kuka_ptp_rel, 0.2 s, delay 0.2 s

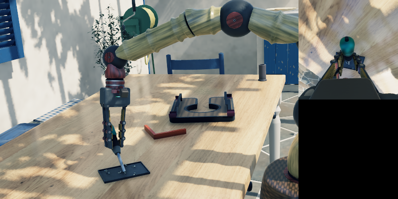R joints -2 0 63 48 14 69 39, 658 86 80, 1 22 -97, -66 -73 -17, 30. Torso joints 3. Base. Camera 21 1320 591, 36 -89 -26, -93 -36 -8

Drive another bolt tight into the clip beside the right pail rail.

PTP_REL {A1 -1.82, A2 3.74, A3 -2.88, A4 -1.79, A5 -3.94, A6 3.95, A7 7.46}
GRIP(0.0)
